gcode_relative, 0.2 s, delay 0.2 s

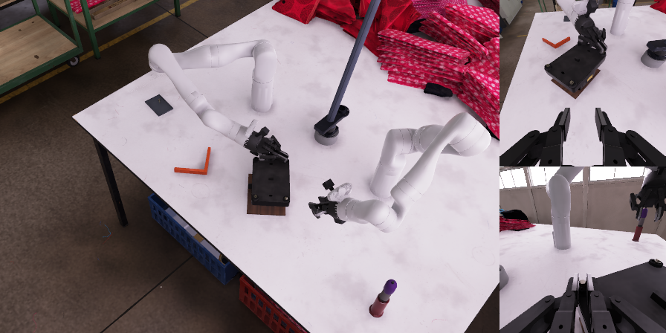R 302 -2 123, -33 92 -22, 94 34 1, 11. L 420 264 201, -13 -73 -67, -98 18 0, 37. Camera 1298 722 1573, -47 -42 -78, -69 72 3

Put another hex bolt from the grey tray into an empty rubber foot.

T1 G91 G1 X0.0 Y0.0 Z0.0 A0.0 B0.0 C0.0 S20.9
